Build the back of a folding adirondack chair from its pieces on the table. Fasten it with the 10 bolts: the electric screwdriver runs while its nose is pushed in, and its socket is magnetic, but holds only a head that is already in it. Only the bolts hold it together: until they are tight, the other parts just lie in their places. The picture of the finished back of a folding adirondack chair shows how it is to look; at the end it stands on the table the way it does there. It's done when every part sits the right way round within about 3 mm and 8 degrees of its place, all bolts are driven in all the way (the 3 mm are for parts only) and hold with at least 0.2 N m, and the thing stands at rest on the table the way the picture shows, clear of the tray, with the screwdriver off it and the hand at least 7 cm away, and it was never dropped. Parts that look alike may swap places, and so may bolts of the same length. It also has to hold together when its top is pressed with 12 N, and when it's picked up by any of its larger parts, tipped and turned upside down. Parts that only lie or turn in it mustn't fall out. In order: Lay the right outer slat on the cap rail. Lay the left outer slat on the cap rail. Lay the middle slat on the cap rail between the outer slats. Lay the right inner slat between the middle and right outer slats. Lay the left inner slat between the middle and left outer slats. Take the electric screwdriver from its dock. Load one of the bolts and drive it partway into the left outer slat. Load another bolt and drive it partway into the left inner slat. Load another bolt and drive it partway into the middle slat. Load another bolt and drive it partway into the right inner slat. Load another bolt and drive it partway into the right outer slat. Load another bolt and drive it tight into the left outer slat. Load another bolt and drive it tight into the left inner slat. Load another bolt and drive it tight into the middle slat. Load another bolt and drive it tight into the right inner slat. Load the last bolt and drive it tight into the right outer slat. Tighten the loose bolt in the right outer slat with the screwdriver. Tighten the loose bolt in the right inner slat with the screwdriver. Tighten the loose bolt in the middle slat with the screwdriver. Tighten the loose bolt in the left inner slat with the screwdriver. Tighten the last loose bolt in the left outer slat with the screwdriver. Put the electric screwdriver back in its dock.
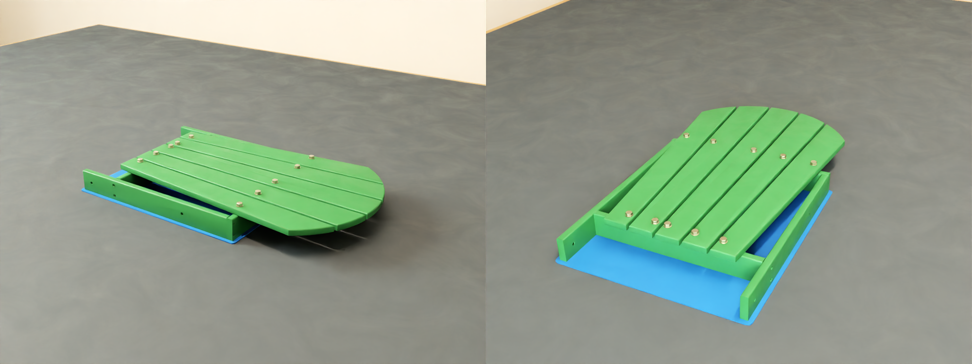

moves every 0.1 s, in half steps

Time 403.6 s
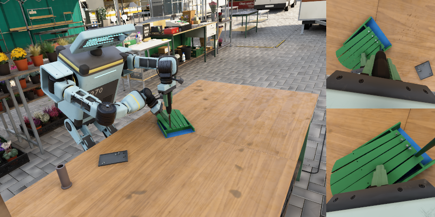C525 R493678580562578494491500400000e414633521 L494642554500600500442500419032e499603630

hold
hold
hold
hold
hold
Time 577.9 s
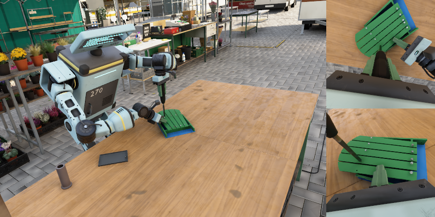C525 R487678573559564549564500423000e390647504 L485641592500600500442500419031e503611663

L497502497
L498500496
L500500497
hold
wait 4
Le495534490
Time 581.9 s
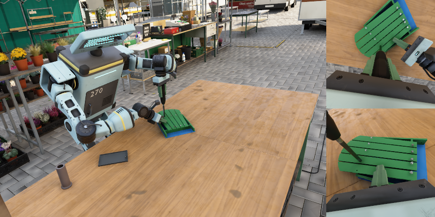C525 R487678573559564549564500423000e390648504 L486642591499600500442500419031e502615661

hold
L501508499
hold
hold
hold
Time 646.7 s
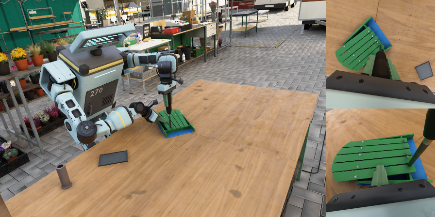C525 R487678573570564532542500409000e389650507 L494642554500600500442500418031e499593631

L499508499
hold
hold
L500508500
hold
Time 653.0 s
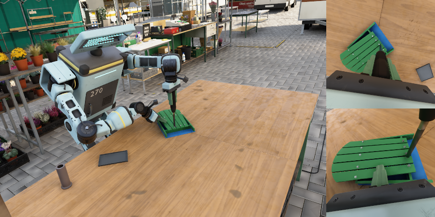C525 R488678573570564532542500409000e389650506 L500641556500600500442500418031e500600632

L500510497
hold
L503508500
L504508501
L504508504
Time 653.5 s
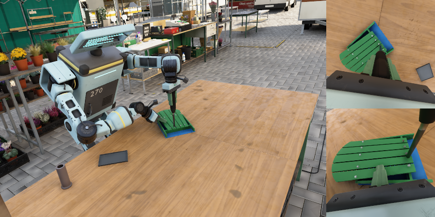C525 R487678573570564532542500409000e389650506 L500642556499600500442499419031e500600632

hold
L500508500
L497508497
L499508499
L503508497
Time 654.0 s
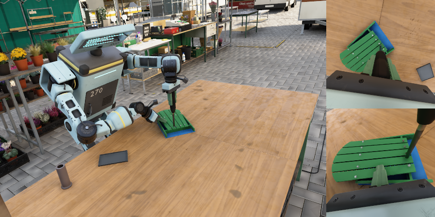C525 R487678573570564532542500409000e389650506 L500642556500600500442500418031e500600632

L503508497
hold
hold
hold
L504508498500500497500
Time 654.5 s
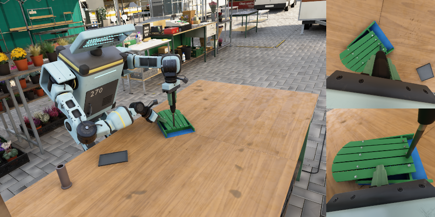C525 R487678573570564532542500409000e389650506 L500642556500600500442500419031e500600632

hold
hold
hold
L503510503
hold
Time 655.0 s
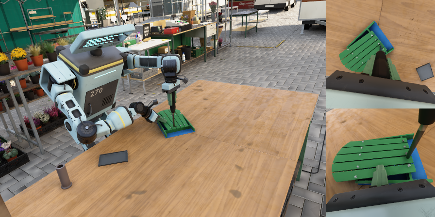C525 R487678573570564532542500409000e389650506 L500642556499600501442500419031e500600632

L506508497
hold
hold
hold
hold
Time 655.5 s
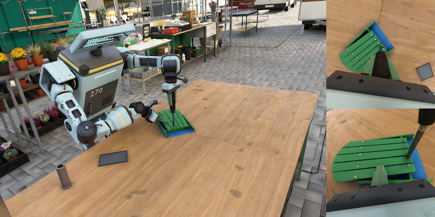C525 R487678573570564532542500409000e389650506 L500642556499600500442499419031e500601632

hold
hold
hold
hold
L500508500
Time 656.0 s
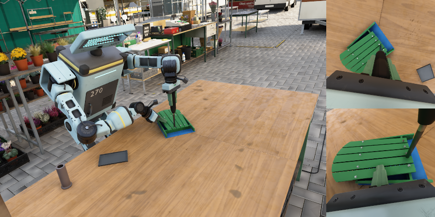C525 R487678573570564532542500409000e389650506 L500642556500600500442500419031e500600632

hold
L501508499
hold
L501508499
hold
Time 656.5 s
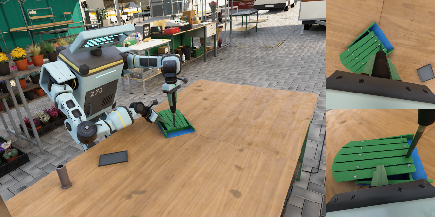C525 R487678573570564532542500409000e389650506 L500642556500600500442500419031e500601632

L500508500
hold
hold
L503510500
hold
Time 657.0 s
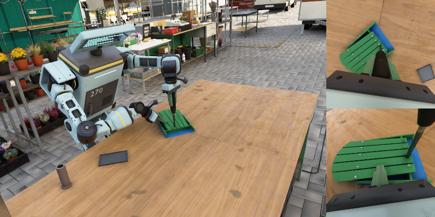C525 R487678573570564532542500409000e389650506 L500643556501600500442500419031e500601632

hold
hold
hold
hold
Le496532496
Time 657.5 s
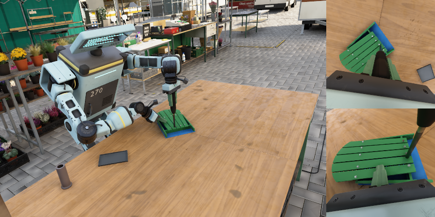C525 R487678573570564532542500409000e389650506 L500643556500600500442500419031e500601632

hold
hold
hold
L500508500
hold
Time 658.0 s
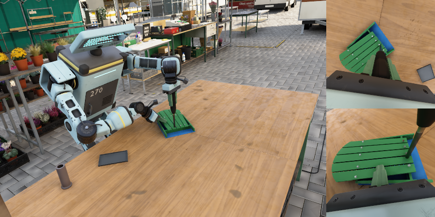C525 R487678573570564532542500409000e389649507 L500643556500600500442500419031e499605631

hold
L501508499
hold
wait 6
L501510499
L501508499
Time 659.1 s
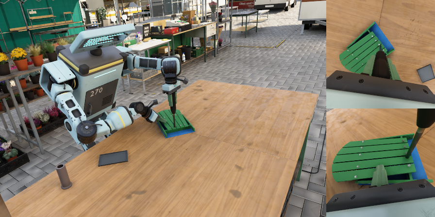C525 R487678573570564532542500409000e389649507 L500643556500600500442500419031e499605631

hold
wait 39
L500504500
L500500500e503488503
L501494499
L503490500
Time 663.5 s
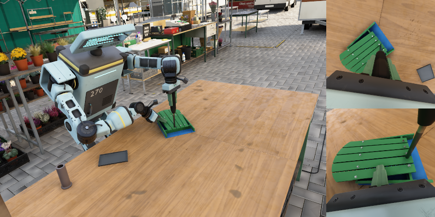C525 R487678573570564532542500409000e389650506 L500642556500600500442500419031e499603632

L503484500
L509478502
L511480502
L513490504
L511494502
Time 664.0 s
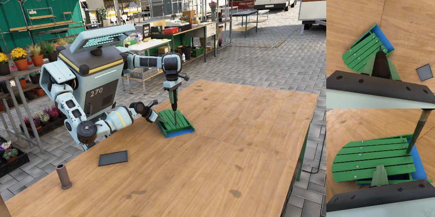C525 R488678573570564532542500409000e389650506 L503639556501600500442500419031e500601632

L507496501
hold
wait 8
L500500500
L500506500
L500508500
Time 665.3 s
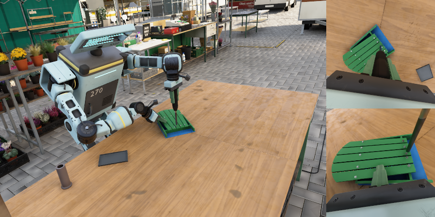C525 R488678573570564532542500409000e389650506 L503639557501600500442500419031e500601632

L500510500
L500510500
L499510501
L500508500
L500510500
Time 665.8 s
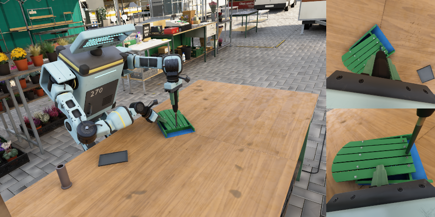C525 R487678573570564532542500409000e389650506 L503641557501600500442500419031e500602632

hold
hold
L501508499
L503508500
L504508501
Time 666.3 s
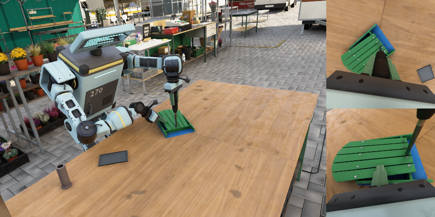C525 R487678573570564532542500409000e389650506 L503642557500600500442500419031e499602632

L506508503
L501508501
L497508503
hold
L501508499
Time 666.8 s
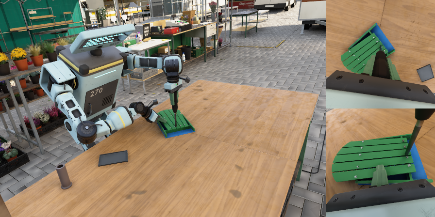C525 R487678573570564532542500409000e389650506 L503642557499600500442500419031e500603633

L503508494
L501510496
hold
L504508501
hold
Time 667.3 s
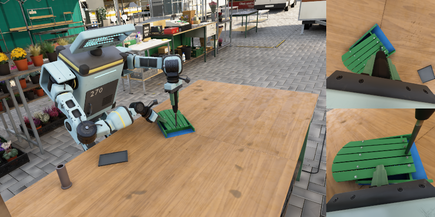C525 R487678573570564532542500409000e389650506 L503642557501600500442501418031e500602632

hold
hold
hold
hold
hold
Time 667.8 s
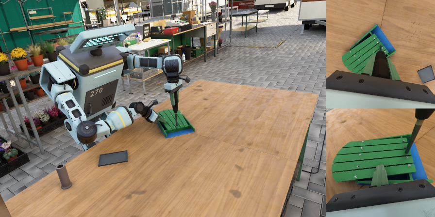C525 R487678573570564532542500409000e389650506 L503642557501600500442501418031e500602632

hold
hold
hold
hold
hold
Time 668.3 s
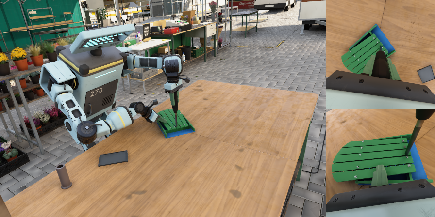C525 R487678573570564532542500409000e389650506 L503642557501600500442500419031e500603632

hold
hold
L501508499
hold
L500508500
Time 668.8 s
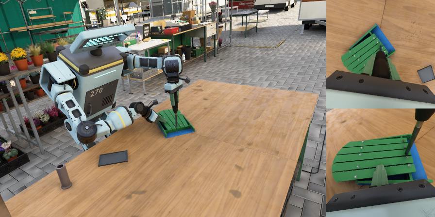C525 R487678573570564532542500409000e389650506 L503642557500600500442500419031e500603632

L500508500
hold
L501508499
hold
L501508499
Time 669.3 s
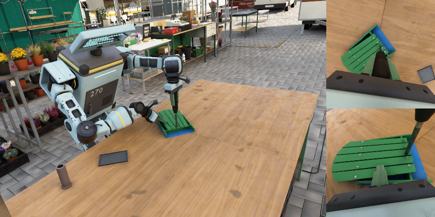C525 R487678573570564532542500409000e389650506 L503643557501600500442500419031e500603632

hold
L500510500
hold
hold
L501506499
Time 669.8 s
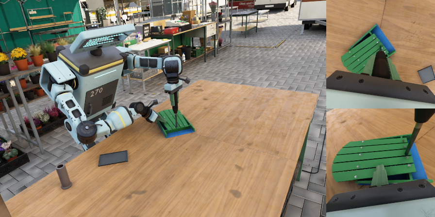C525 R487678573570564532542500409000e389650506 L503643557501600500442500419031e500603632

hold
hold
hold
Le499520499
hold
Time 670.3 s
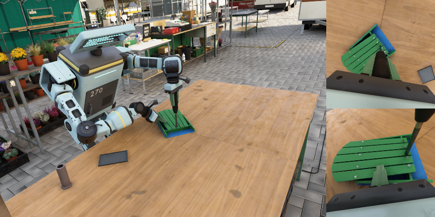C525 R487678573570564532542500409000e389650506 L503643557501600500442500418031e499604632

hold
hold
hold
L501506499e502496504
L501502499
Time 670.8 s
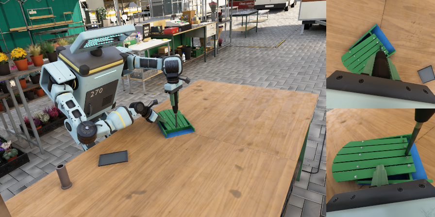C525 R487678573570564532542500409000e390650506 L503643557501600500442500419031e499604632

L500496500e502484504
L503492500
L507486501
L514480502
L523476505
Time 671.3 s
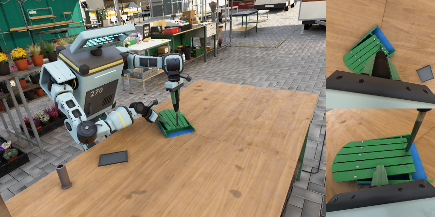C525 R488678572570564532542500409000e389650506 L505640557500600500442500419031e500601632

L526488507
L526494507
L519496506
hold
hold
hold
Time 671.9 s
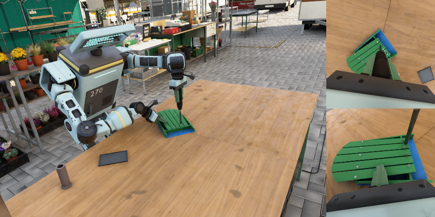C525 R488678573570564532542500409000e389650506 L510639558501600500442500419031e500600633

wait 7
L500500500
L500504500
L500508500
L499510501
L499508501
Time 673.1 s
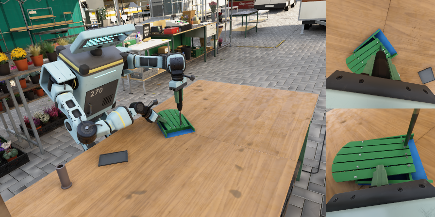C525 R488678573570564532542500409000e389650506 L510640559501600500442500419031e500601634

L500508500
L500510500
L500510500
L500512500
L501510499
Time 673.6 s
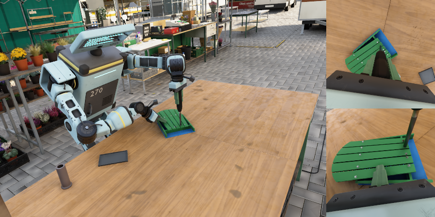C525 R487678573570564532542500409000e389650506 L510642559501600500442500419031e500602634

L503508497
hold
L503508500
L501508501
L500508503
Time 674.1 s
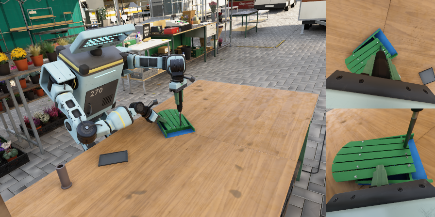C525 R487678573570564532542500409000e389650506 L510642558500600500442500419031e500602634

hold
L499508501
L499510499
hold
L501508499
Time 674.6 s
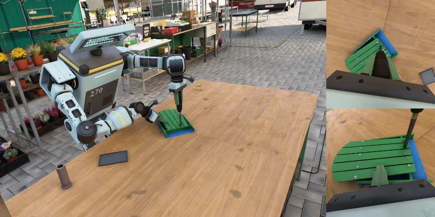C525 R487678573570564532542500409000e389650506 L509643559501600500442501419031e500602634

L503508500
hold
hold
hold
L500510500
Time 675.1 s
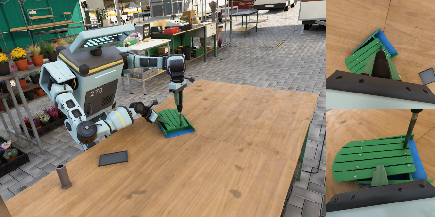C525 R487678573570564532542500409000e389650506 L510643559501600500442500419031e500602634

hold
hold
hold
hold
hold
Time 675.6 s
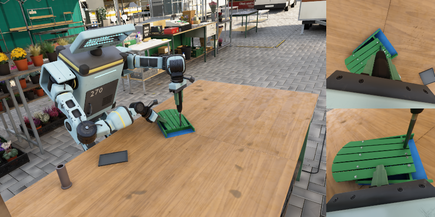C525 R487678573570564532542500409000e389650506 L509643559501600500442500419031e500602634

hold
L501510499
hold
hold
hold
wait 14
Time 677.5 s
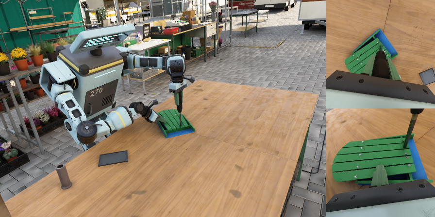C525 R487678573570564532542500409000e389650506 L510643559501600500442500418031e500602634

Le499520499
hold
hold
hold
hold
L500508500
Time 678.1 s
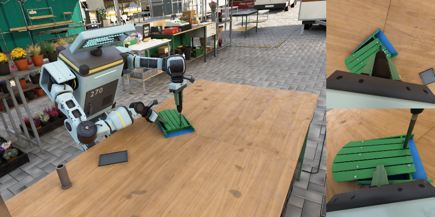C525 R487678573570564532542500409000e389650506 L510643559501600500442500418031e500604633

L501504499
L501500499
L503494500e503486503
L506488500
L511482502e502478504
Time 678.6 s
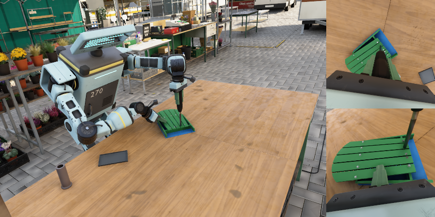C525 R488678573570564532542500409000e390650506 L510642559499600500442500419031e500602634

L522476506
L527484509
L526494507
L521496503
L511498502
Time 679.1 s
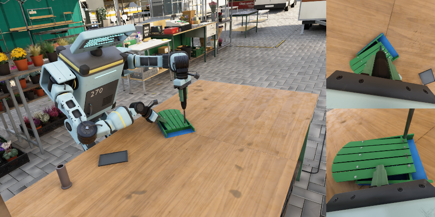C525 R488678573570564532542500409000e390650506 L516639560500600500442500419031e500599634

hold
hold
hold
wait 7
L500502500
L497506500
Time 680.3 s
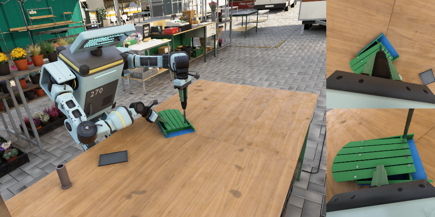C525 R488678573570564532542500409000e390650506 L516639560501600500442500419031e500599634

L497510500
L497510500
L499508501
L500508500
L501510499
